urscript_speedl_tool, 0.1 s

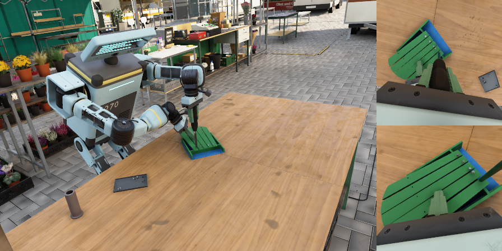R -31 678 1338, 62 78 -6, -10 0 -100, 0. L -19 526 1233, 0 100 0, -58 0 -81, 33. Base. Camera 1484, -4 41 91, 100 9 0

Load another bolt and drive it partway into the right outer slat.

speedl(in_tool([0.000, 0.000, 0.000, 0.00, 0.00, 0.00]), a=5) # right
rq_move(255) # right
speedl(in_tool([0.003, -0.010, 0.010, 0.00, 0.00, 0.00]), a=5) # left
rq_move(255) # left
set_base([0.000, 0.000, 0.00])
